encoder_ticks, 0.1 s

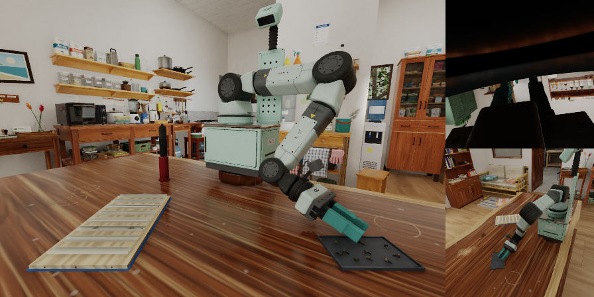R joints -83 84 -30 118 -8 -92 -151, 252 423 32, 21 91 -36, -97 23 0, 28. Camera 739 405 270, -82 -55 -16, -56 83 1
1105,3005,1702,3393,1953,1005,328,28

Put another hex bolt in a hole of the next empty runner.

1107,3009,1703,3390,1953,999,328,11
